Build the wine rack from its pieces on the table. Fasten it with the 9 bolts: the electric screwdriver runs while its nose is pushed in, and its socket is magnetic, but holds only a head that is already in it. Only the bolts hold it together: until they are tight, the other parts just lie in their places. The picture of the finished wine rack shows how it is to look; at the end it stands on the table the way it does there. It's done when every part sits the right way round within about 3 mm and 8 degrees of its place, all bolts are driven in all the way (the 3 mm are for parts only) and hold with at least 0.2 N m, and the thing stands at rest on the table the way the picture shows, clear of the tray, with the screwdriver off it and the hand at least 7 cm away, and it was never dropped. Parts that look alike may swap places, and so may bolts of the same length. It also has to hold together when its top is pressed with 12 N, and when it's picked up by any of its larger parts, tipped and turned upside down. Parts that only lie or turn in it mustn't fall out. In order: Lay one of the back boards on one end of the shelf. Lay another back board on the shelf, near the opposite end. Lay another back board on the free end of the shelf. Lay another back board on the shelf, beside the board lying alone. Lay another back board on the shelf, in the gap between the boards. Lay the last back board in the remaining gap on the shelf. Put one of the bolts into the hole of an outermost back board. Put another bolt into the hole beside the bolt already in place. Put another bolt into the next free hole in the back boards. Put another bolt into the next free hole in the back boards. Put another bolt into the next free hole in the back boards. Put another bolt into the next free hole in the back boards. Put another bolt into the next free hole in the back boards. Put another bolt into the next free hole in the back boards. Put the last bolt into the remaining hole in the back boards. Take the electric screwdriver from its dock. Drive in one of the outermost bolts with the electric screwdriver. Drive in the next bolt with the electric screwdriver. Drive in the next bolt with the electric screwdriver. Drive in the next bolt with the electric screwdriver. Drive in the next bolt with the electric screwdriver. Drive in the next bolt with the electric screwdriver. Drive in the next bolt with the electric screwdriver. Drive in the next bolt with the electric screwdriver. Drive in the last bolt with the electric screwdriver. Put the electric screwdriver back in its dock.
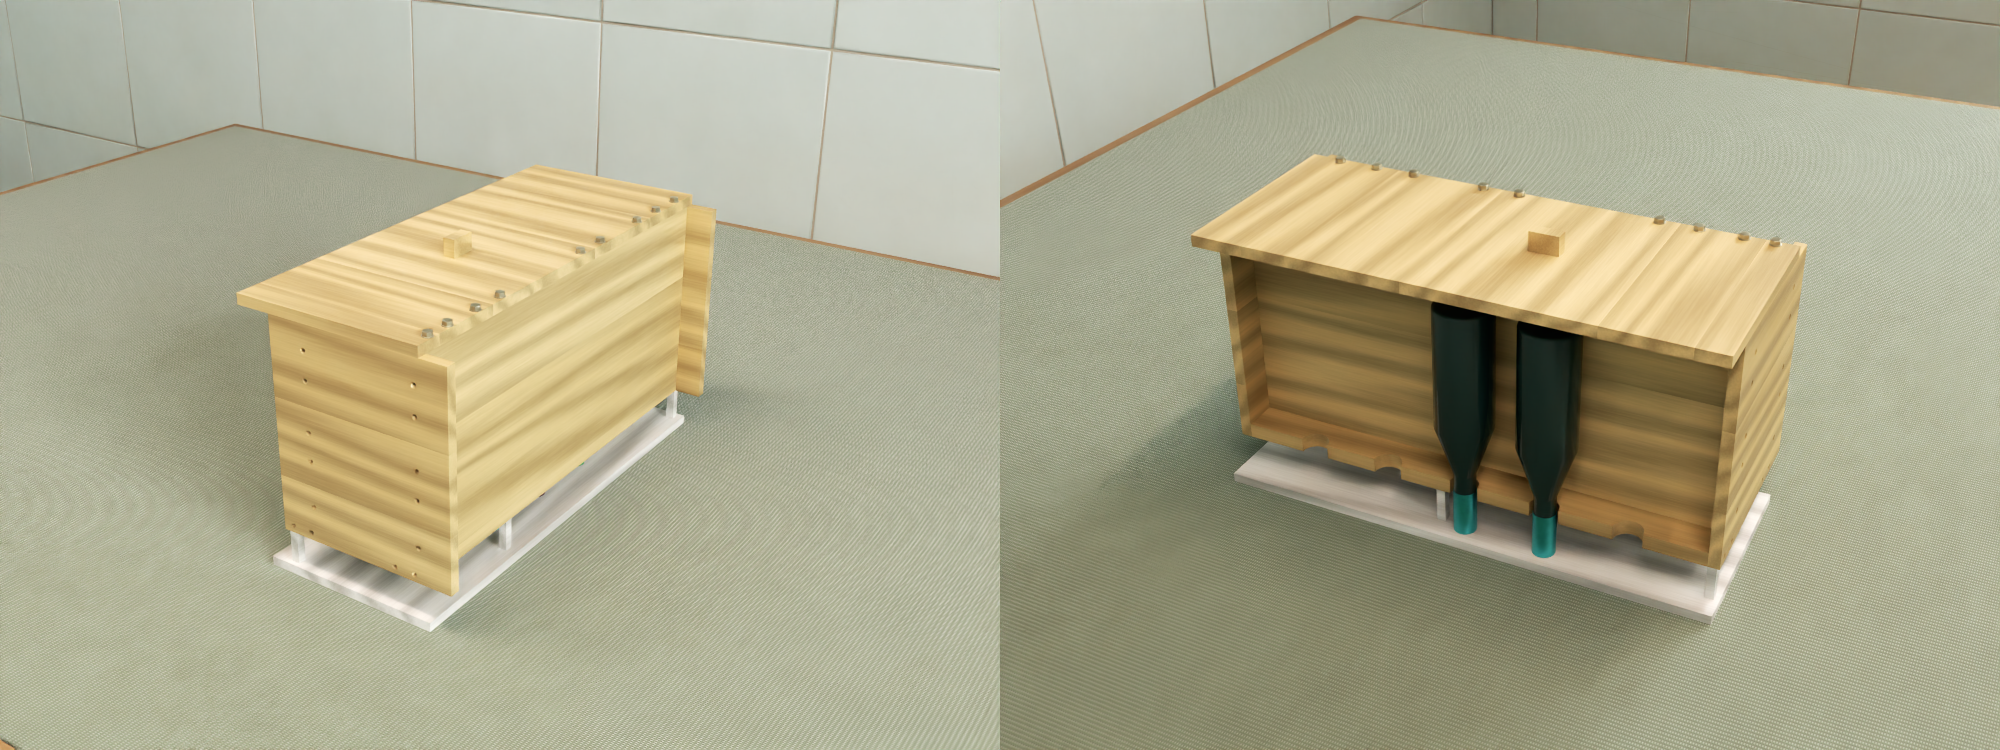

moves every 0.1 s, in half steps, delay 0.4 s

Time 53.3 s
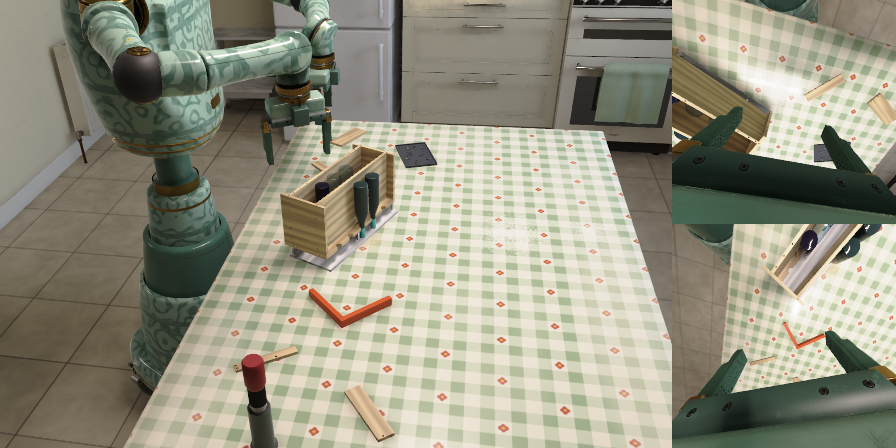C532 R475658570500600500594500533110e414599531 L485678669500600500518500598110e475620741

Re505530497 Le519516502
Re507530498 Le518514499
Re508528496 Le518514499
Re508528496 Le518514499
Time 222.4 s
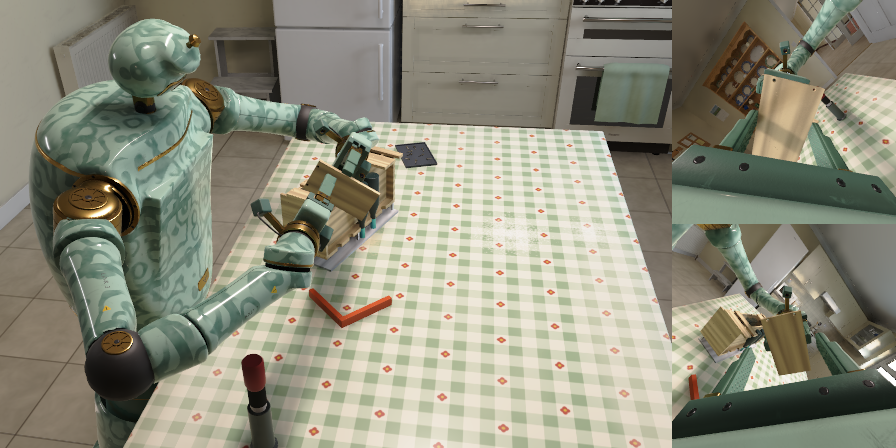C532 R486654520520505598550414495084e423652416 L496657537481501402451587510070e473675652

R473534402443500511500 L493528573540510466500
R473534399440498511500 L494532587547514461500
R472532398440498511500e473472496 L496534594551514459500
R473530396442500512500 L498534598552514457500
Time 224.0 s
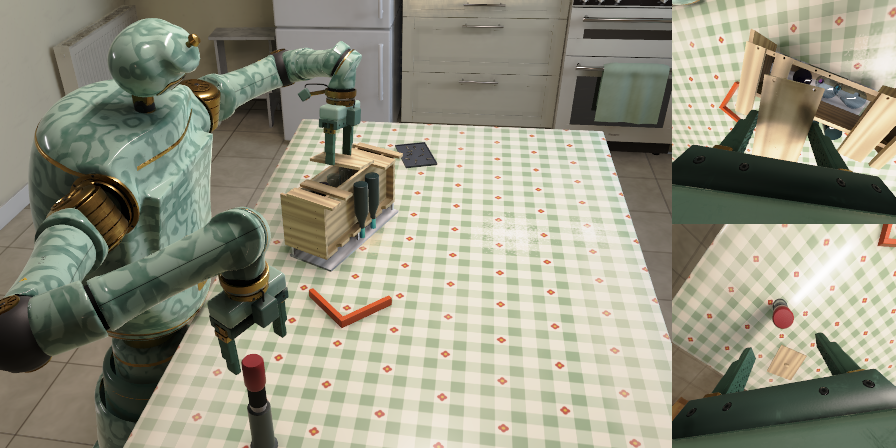C532 R464676444501600504566496575084e399634411 L495679609497600491552509585070e460645672

L499530502
hold
hold
L498498499
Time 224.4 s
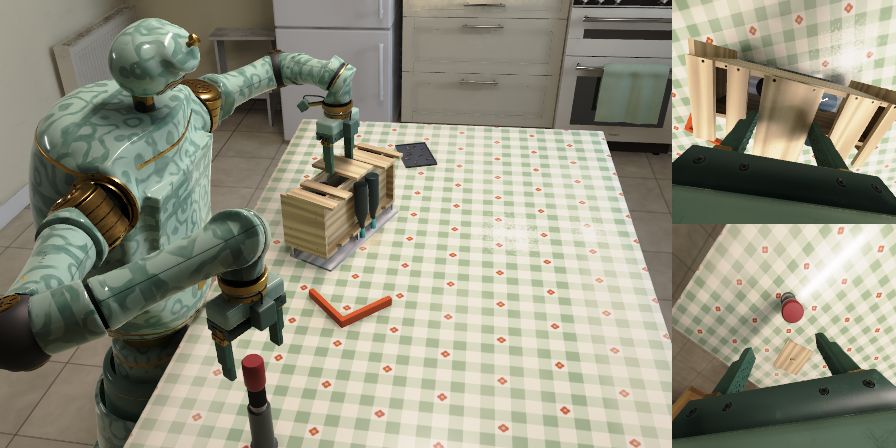C532 R463676442500600500566500575084e399634411 L495689615500600500556500583070e456648675

hold
hold
hold
hold
hold
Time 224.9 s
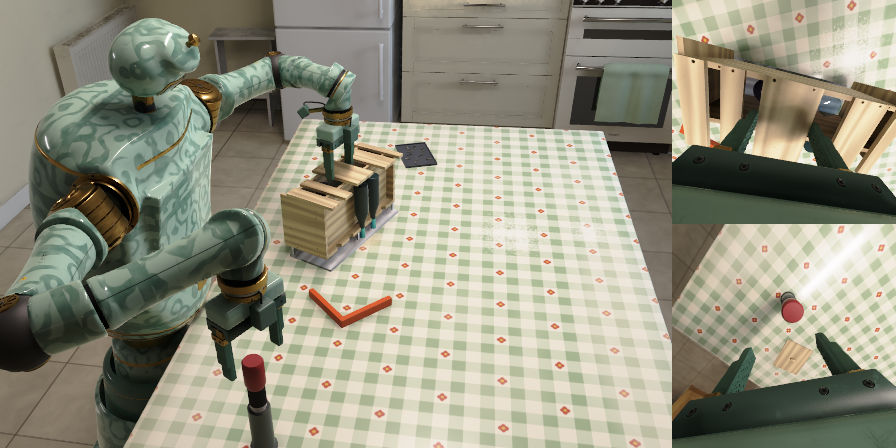C532 R463677442500600500566500575084e399634411 L495691615500600500556500583070e456648675

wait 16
L498506496
L496512492
L498510493
L500506497
L500506500
L499506502
hold
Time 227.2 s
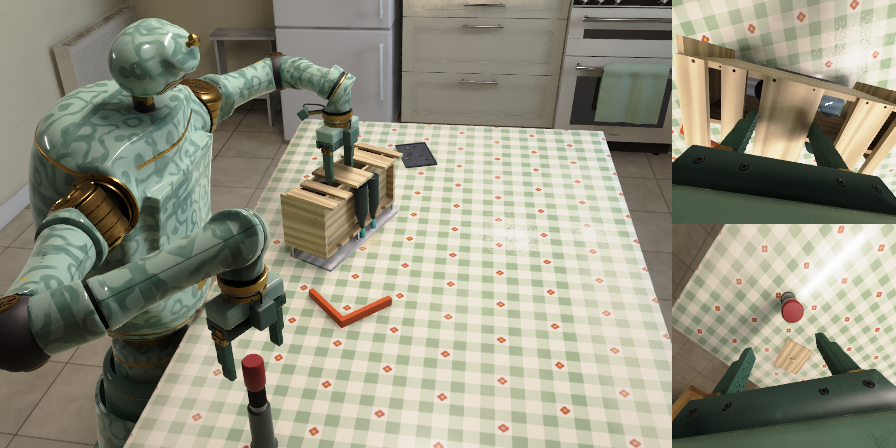C532 R464677442500600500566500575084e399634411 L495692614500600500556500583070e457649674

hold
hold
hold
hold
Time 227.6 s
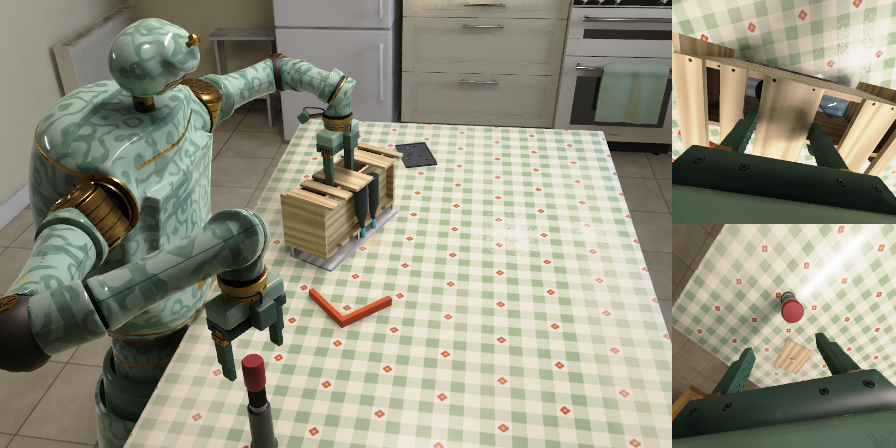C532 R463677442500600500566500575084e399634411 L495694614500600500556500583070e457649674

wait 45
L500500500500500500504
hold
hold
hold
hold
L497498500
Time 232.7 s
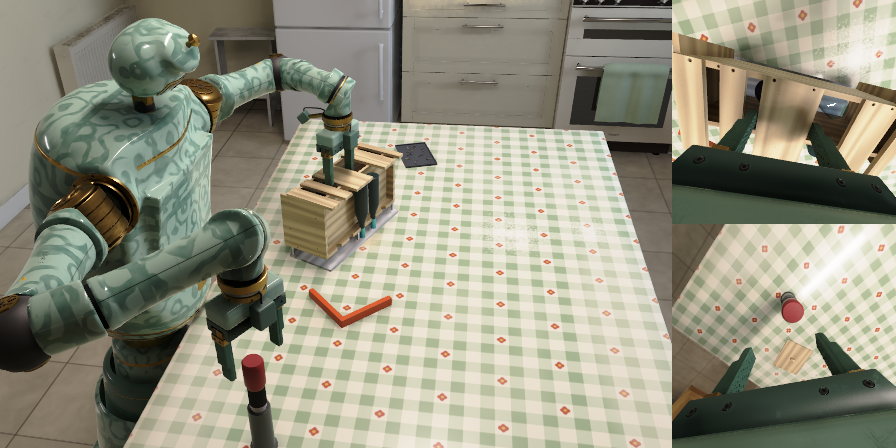C532 R464677442500600500566500575084e399634411 L495694614500600500556500583074e457649674

L497496500
L500492500
L500490500
L500486500
L499482502
L499478502
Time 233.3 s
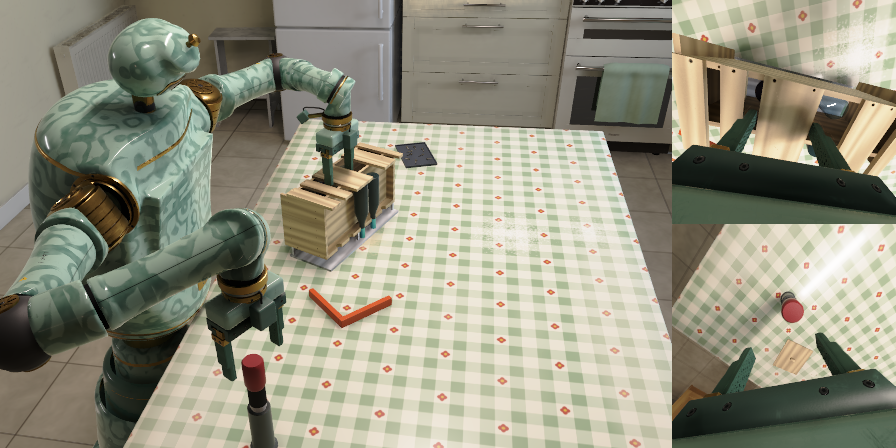C532 R463677442500600500566500575084e399634411 L495693614500600500556500583074e457649674

L498478499500500500468
L498484499
L500492500500500500460
L502496504500500500468
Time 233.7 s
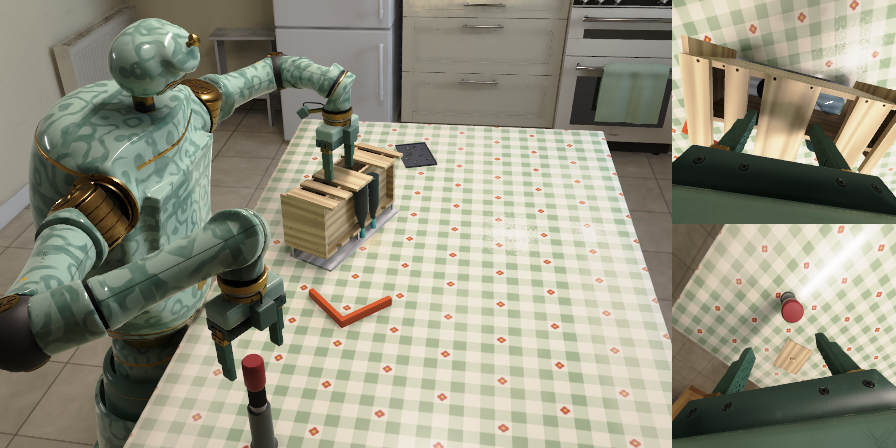C532 R463677442500600500566500575084e399634411 L495689614500600500556500583074e457648674

L507496508500500500484
L515496517
L523498526
L533502539
